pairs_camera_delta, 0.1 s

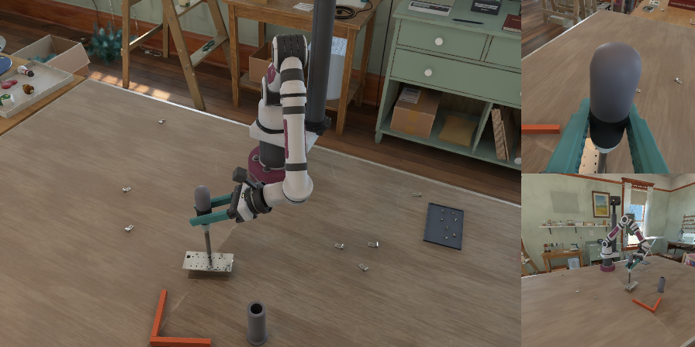R -142 92 1054, -89 25 38, 13 -66 74, 34. Camera 1718, -1 -75 -67

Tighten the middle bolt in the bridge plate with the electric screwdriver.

position x=+0 y=+2 z=+2 rotation rx=+0.1 ry=+0.1 rz=+0.0 grip=-34
